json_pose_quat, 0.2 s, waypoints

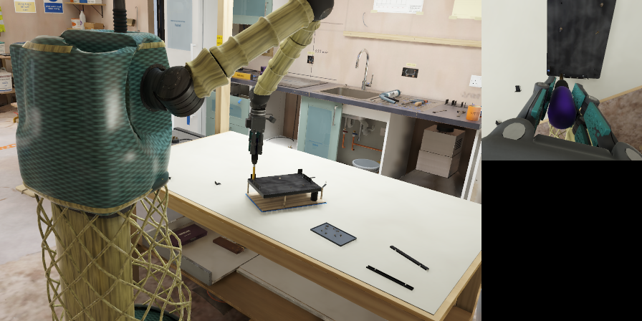R 543 -263 234, -2 1 -100, -80 -60 1, 32. Base. Camera -1014 -1028 800, 83 44 -34, 48 -87 4
{"arm": {"position": [0.543, -0.263, 0.234], "rotation": [0.000, 0.895, -0.447, -0.012], "gripper": 0.032}, "base": [0.000, 0.000, 0.000]}

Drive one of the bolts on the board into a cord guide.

{"arm": {"position": [0.543, -0.261, 0.234], "rotation": [-0.001, 0.894, -0.447, -0.011], "gripper": 0.000}}
